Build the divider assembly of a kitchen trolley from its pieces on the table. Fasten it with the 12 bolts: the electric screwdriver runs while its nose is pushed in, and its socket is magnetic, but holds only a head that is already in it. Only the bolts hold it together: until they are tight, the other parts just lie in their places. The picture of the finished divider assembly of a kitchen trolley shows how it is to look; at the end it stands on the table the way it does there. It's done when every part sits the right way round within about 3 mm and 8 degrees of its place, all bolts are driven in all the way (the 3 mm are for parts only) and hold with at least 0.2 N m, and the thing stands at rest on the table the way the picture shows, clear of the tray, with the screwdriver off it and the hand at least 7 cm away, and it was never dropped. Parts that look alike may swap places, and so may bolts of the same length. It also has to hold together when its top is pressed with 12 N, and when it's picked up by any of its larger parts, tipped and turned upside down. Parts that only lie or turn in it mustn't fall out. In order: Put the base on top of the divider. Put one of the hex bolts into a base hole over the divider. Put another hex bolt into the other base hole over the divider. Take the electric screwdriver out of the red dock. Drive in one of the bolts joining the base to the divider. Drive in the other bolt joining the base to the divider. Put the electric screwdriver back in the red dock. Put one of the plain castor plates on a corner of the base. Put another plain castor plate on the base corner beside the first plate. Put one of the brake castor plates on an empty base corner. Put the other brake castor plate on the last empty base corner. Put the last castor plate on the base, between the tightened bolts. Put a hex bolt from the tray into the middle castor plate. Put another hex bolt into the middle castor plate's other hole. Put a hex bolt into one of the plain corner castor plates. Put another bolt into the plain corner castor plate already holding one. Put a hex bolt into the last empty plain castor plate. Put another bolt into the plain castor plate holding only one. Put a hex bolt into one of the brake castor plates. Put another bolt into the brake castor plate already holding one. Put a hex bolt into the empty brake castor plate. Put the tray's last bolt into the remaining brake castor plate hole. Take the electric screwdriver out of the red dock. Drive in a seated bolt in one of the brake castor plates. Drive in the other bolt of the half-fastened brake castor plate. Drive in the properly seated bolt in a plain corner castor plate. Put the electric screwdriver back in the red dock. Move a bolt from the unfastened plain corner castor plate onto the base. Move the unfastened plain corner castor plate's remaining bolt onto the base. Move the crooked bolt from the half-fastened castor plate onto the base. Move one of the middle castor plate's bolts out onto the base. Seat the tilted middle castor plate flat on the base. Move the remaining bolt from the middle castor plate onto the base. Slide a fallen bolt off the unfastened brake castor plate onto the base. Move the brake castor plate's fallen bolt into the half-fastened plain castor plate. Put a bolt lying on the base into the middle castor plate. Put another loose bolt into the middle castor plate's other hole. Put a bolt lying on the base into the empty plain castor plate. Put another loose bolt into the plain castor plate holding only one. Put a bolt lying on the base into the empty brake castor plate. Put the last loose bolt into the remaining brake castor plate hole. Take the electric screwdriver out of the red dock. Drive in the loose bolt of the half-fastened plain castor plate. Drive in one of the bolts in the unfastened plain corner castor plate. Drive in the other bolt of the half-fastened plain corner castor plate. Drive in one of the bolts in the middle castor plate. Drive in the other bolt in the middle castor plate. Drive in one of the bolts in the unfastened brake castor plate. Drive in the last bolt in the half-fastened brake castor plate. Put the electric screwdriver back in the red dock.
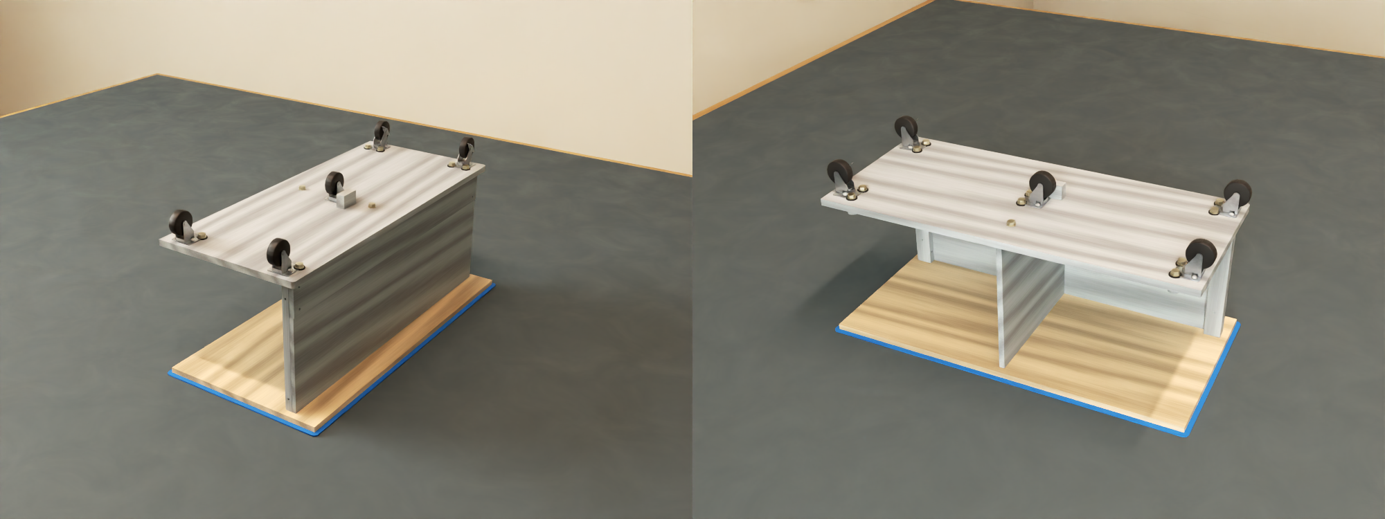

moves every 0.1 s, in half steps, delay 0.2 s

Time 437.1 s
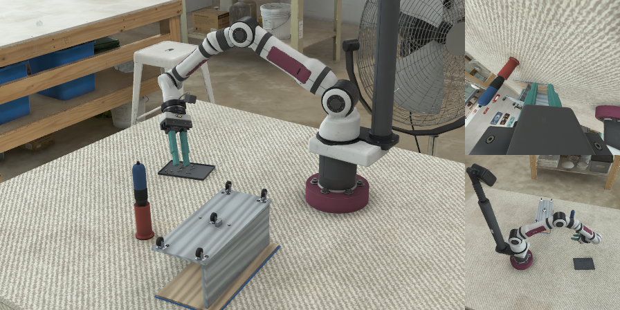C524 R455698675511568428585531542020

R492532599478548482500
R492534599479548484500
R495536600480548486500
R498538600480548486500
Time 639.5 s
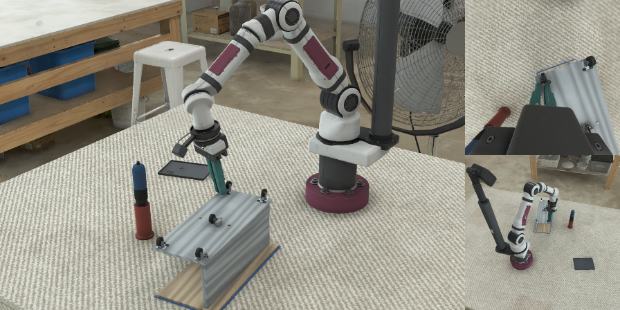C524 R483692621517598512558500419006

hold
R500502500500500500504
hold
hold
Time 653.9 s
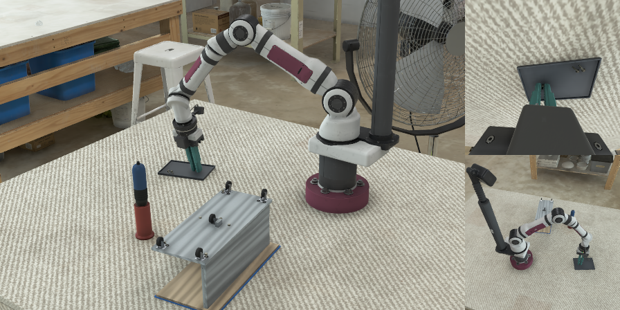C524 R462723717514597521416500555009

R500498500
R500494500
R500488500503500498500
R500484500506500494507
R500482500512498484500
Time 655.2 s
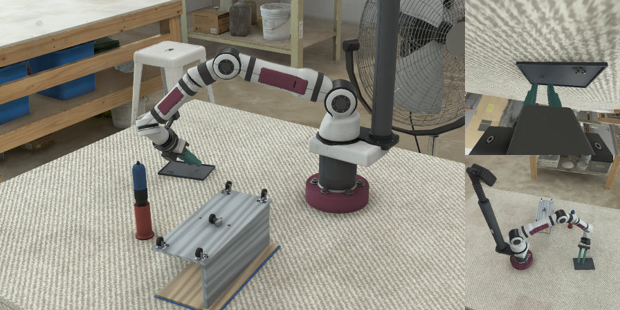C524 R461717718545566560417506555020

R500500496523498491500
R501500497511498496500
hold
hold
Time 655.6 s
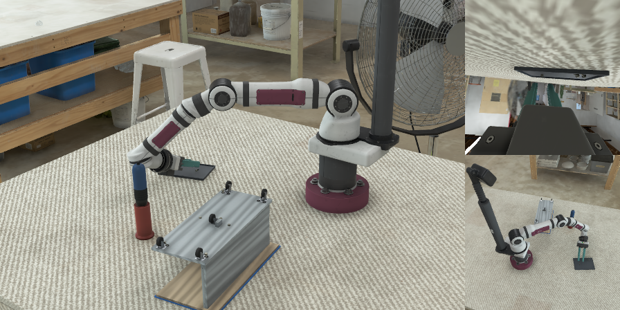C524 R460716716550541576416500555020

hold
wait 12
R501504502
R502508503500498500494
R505514504500496500500
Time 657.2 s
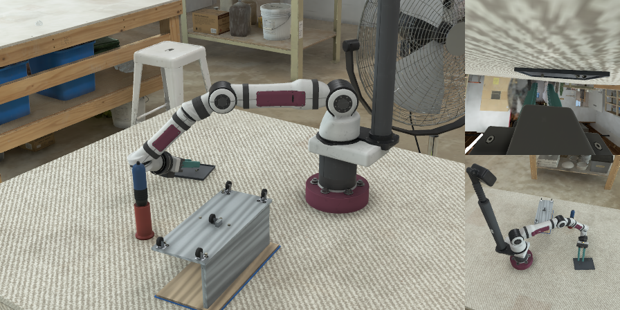C524 R461716716550540577416500555020

R507518505500494500500
R506520506500496500497
R505516504500498500500
R502510503
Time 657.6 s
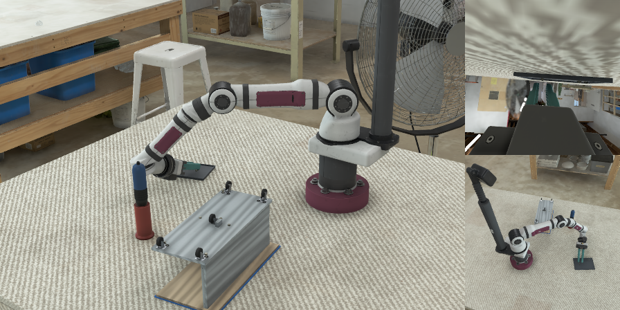C524 R461719717548539578415500552014

R500506500
hold
hold
R500502500500500500496
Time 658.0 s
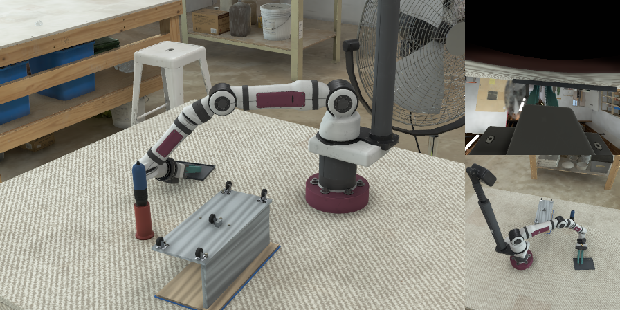C524 R462721718548539579414500552012

hold
R500502500500500500497
hold
hold
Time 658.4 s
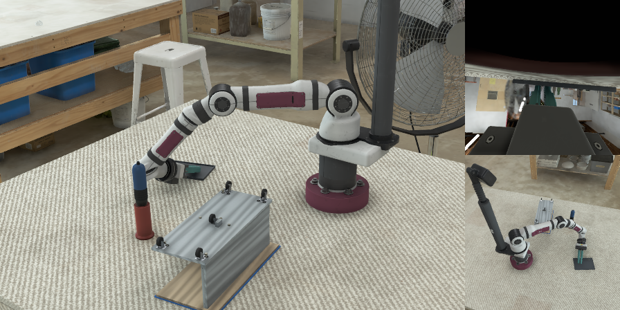C524 R462721718548539579414500552007

R501502502498500501497
hold
R500502500
hold
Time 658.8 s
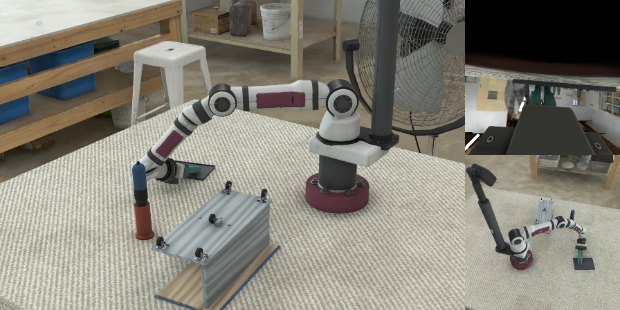C524 R462721718548539579414500552006

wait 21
R498498501
R498492501
R498482497499500503500
R499474491501502506500
R501466474501508513500
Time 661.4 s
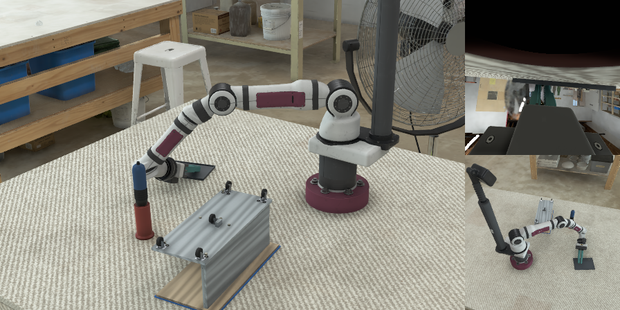C524 R462721718548539579414500552006

R504460454502516524500
R508456433503526537500
R511456415504534546500
R511456403504540551500
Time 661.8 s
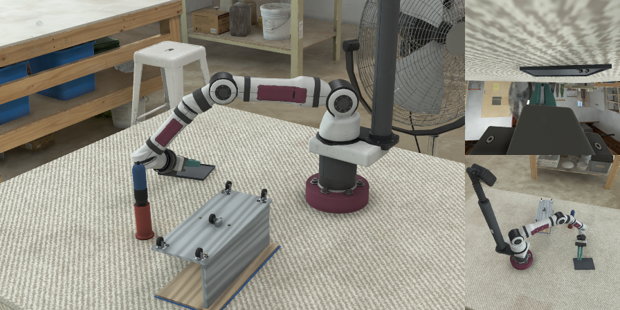C524 R462714712547544576418491556006

R513456398502544552500
R513456398500548553500
R510458397500548553500
R512458396499548551500
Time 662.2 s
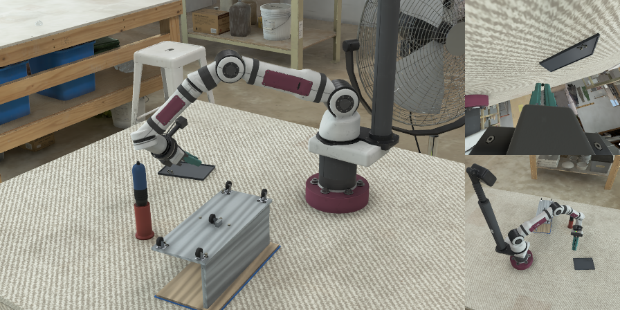C524 R465705693547560565444464574006

R516460396498550549500
R520458398500550548500
R521456400500550548500
R522452402497550548500
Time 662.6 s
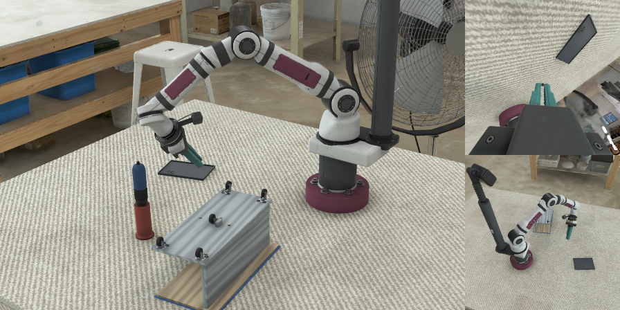C524 R468696672539577550488451586006

R523450404496550546500
R524452405494550545500
R524454405491550544500
R526462409490550543500
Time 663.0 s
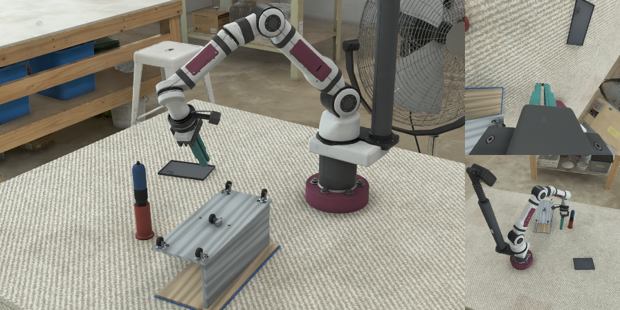C524 R473686652524589538536456582006

R531474413488550539500
R532492419488548535500
R534508427489544529500
R532522440490538522500
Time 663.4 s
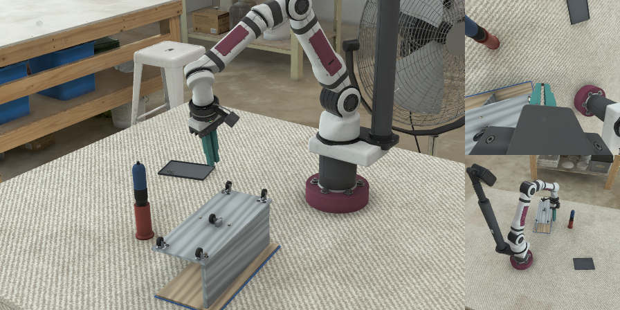C524 R479678633506596526573479565006

R527532454491530517500
R519536473494520510500
R509536488496512505500
R503530498
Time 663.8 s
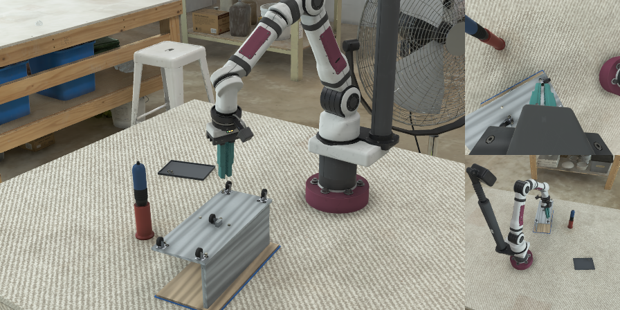C524 R486682620494598520590497543006

R500520500
R500510500
hold
hold
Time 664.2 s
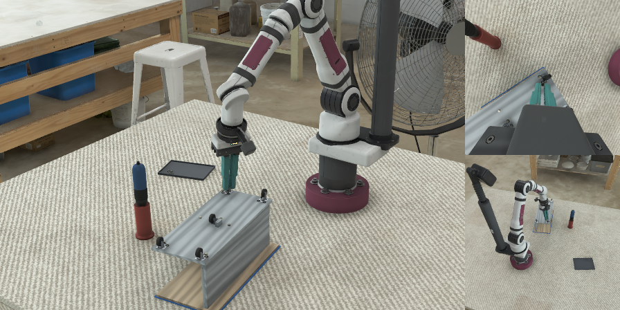C524 R487688619493598518593499538006

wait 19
R501502502
R500504504
R500506504
R501506502
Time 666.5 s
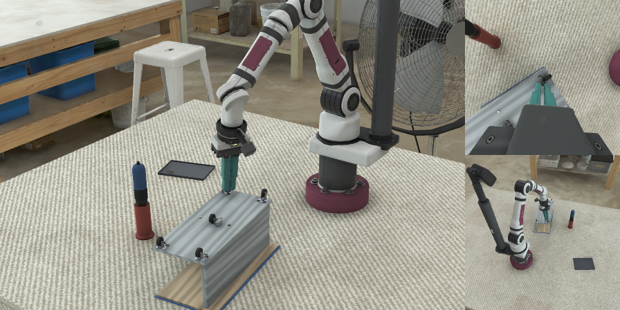C524 R487689619493598518592499538006

R500506500
R500508500
R500506500
hold
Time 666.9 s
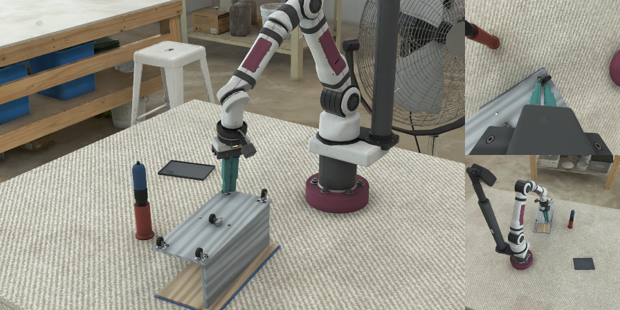C524 R487690619493598518592499538006

hold
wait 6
R503502501
hold
R502502499
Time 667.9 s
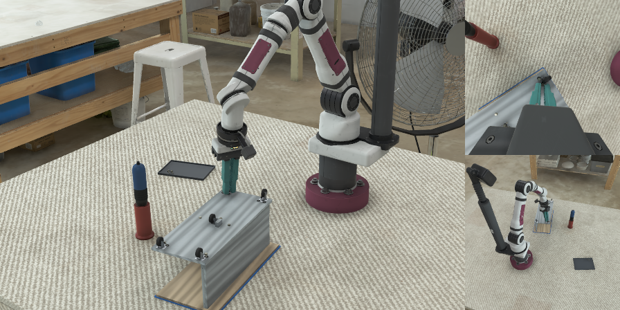C524 R487691619493598518593500538006

R500504500
R500504500
R500504500
hold
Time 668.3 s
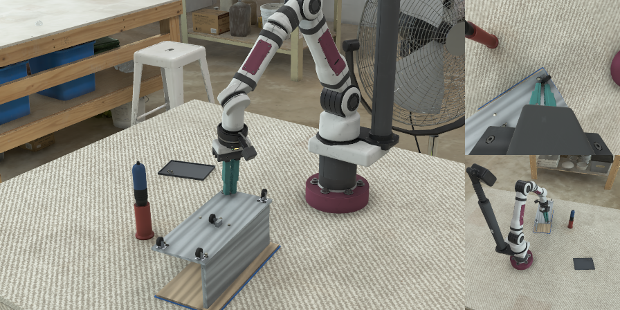C524 R487691619493598518593499538006

R500504500
hold
hold
hold
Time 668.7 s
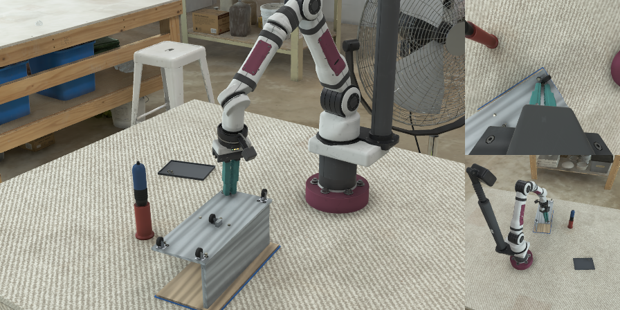C524 R487691619493598518593500538006

hold
hold
hold
hold
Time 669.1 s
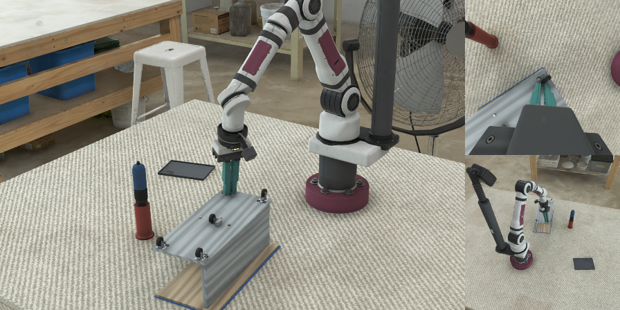C524 R487691619493598518593500538006

hold
hold
R498504501
R497502499500504500500
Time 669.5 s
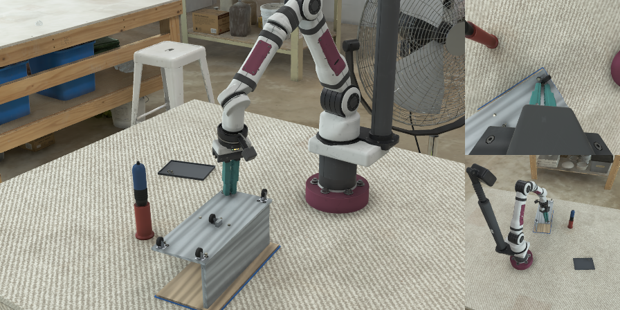C524 R487691619493598518593500538006

R497502499500508500500
R497502499500514500500
R497502499498518501500
R497502499498518501500
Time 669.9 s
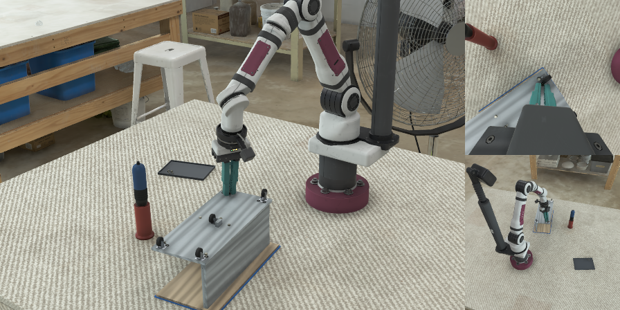C524 R487692619494598519594499534006

R497502499500518500500
R497502499500520500500
R497502499499518503500
R497502499499510503500
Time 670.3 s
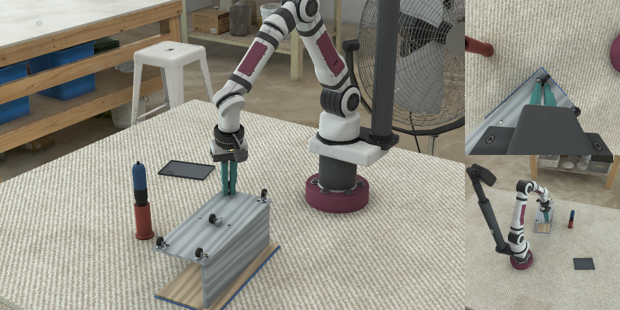C524 R487692619497598519598499521006

hold
hold
hold
hold
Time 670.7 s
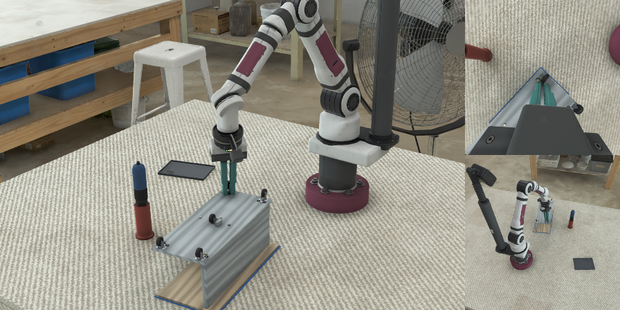C524 R487692619498598519599499514006

hold
hold
hold
hold
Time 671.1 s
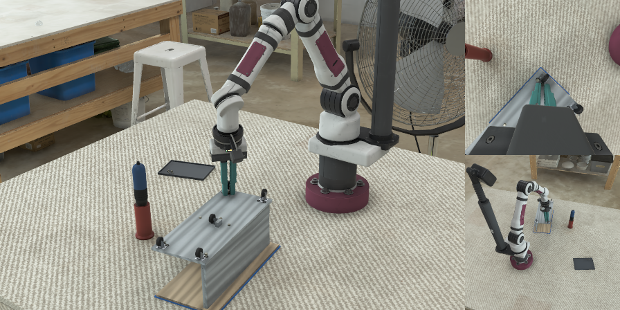C524 R487692619498598519599499514006

hold
hold
hold
hold
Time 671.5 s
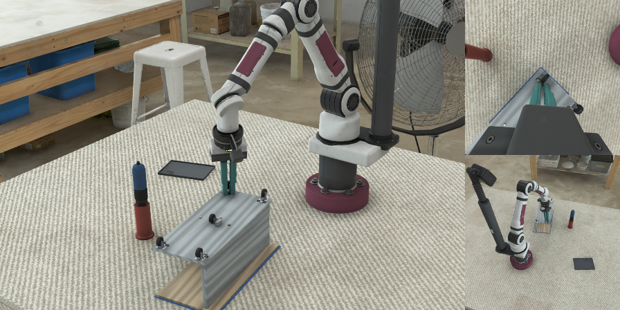C524 R487692619498598519599499514006

hold
hold
hold
hold
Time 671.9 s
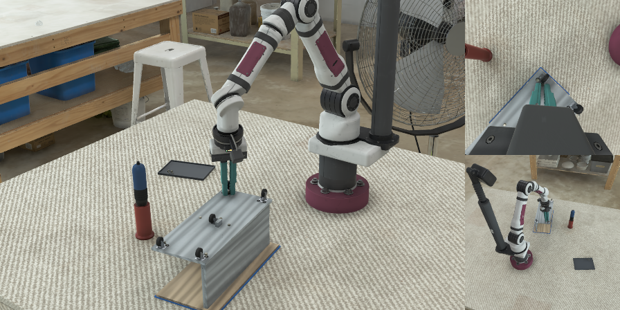C524 R487692619498598519599499514006

hold
hold
hold
hold
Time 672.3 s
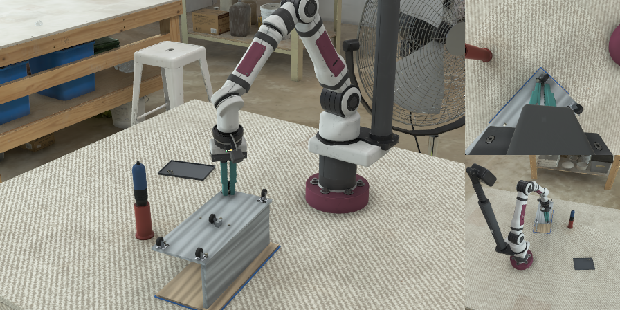C524 R487692619498598519599499514006

hold
hold
hold
hold
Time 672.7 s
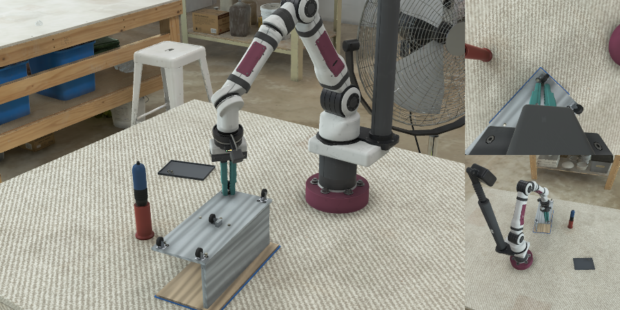C524 R487692619498598519599499514006

hold
hold
hold
hold
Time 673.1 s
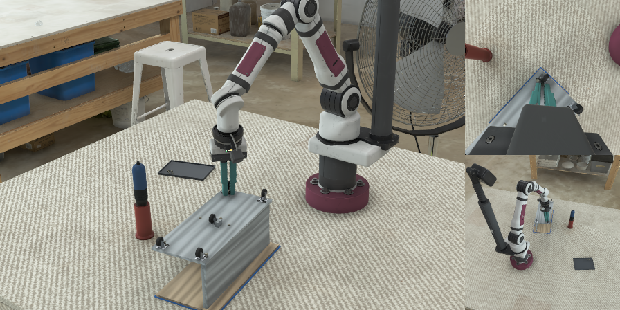C524 R487692619498598519599499514006

hold
hold
hold
hold
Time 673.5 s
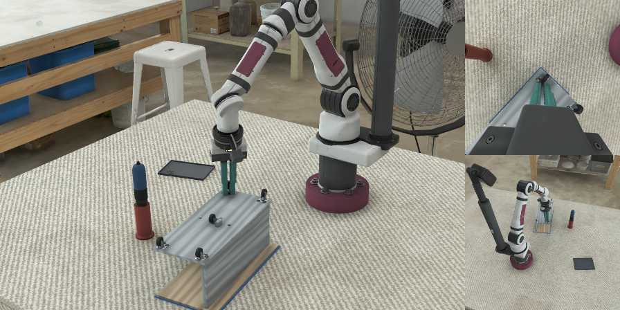C524 R487692619498598519599499514006

hold
hold
hold
hold
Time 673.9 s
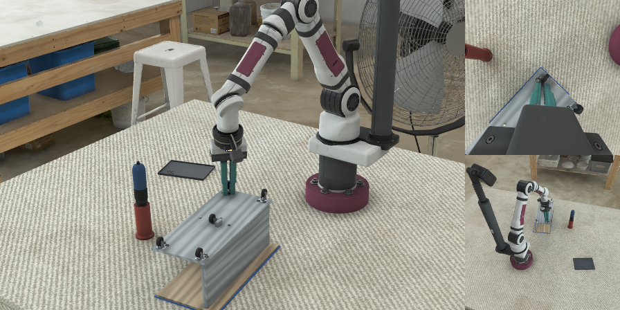C524 R487692619498598519599499514006

hold
hold
hold
R497502499500500500504
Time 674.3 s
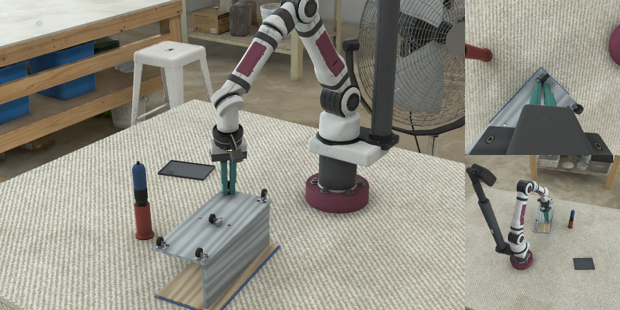C524 R487692619498598519599499514006

hold
hold
R500498500
R502492499
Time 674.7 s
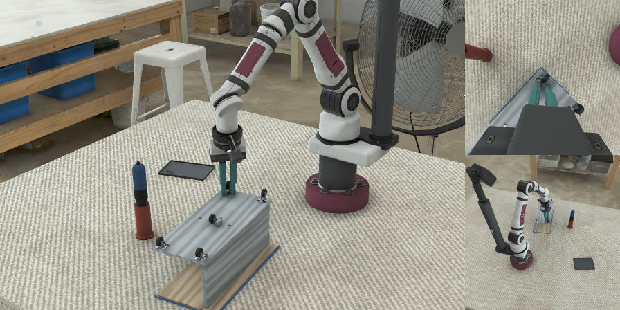C524 R487692619498598519599499514010

R501482497
R498472497500500500510
R492460502
R484454512497498499500
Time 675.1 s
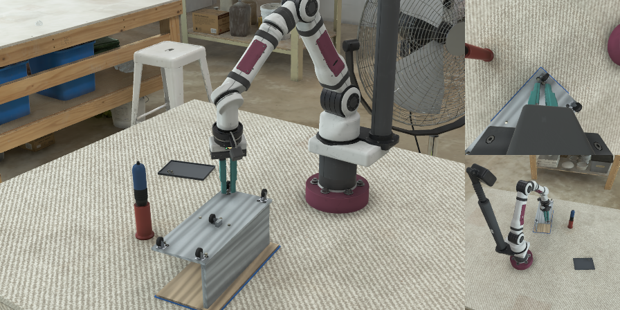C524 R487689619498598519599499514017

R471460530496496498500
R459472549496494498500
R450492566499494498500
R445510576502492499500
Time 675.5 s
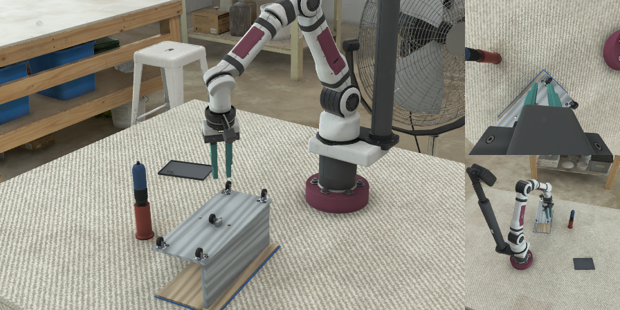C524 R482681623499599517599499516020

R444526583503492501500
R446534587505490501500
R449540587505490501500
R449540587504492500500
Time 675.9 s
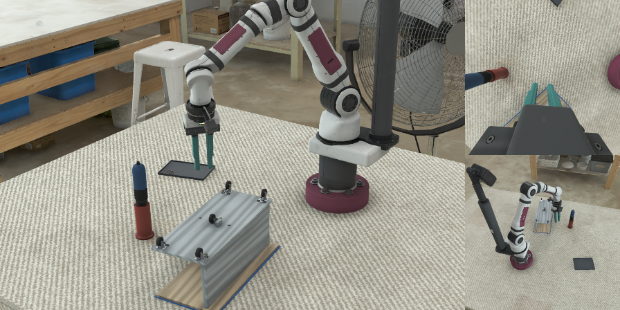C524 R471683639499599516598498522020

R453540587504492500500
R456538588503492501500
R457538589503492501500
R461536592504492502500
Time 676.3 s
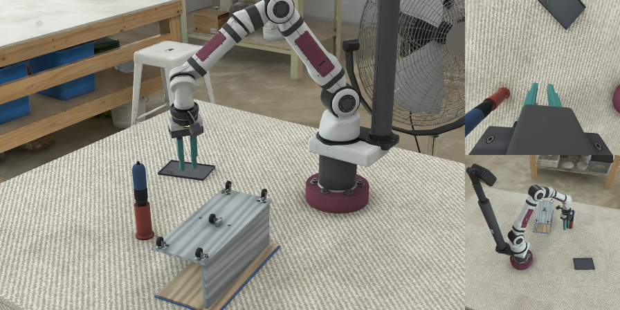C524 R460692657499598518596496528020

R464536594504492502500
R466534593504492502500
R469536594505492504500
R471538598505492504500
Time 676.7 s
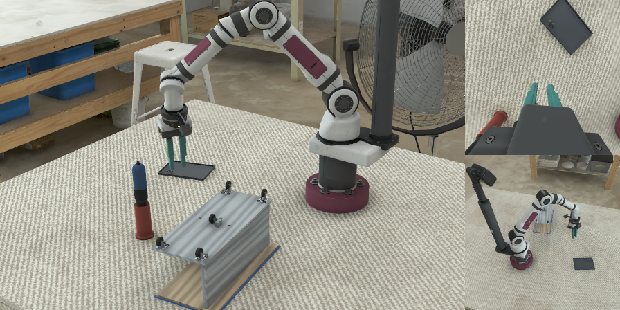C524 R451699676498598519594496533020

R474538598503490505500
R477540596504490507500
R479540595506490506500
R481540594506492506500
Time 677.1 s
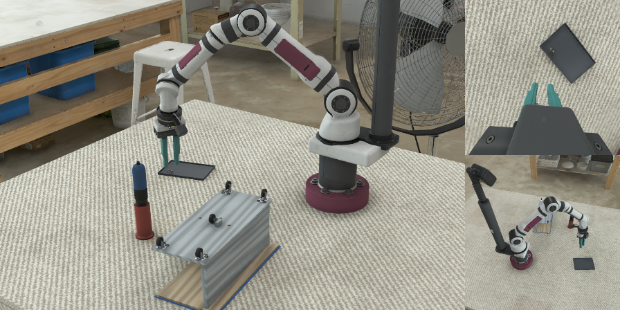C524 R445707696494598520592498539020

R484536585506494506500
R488530571505494504500
R492520553
R495514535502498503500
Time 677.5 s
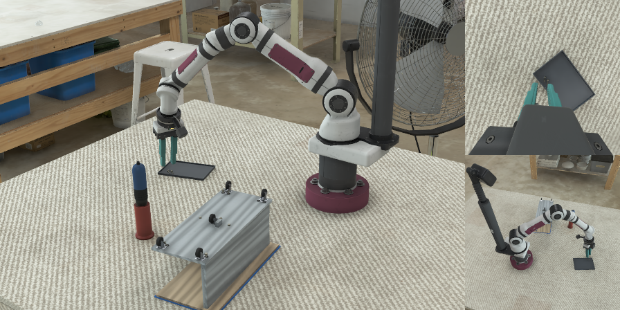C524 R441715715490597522590499543020

R497508518
hold
hold
hold
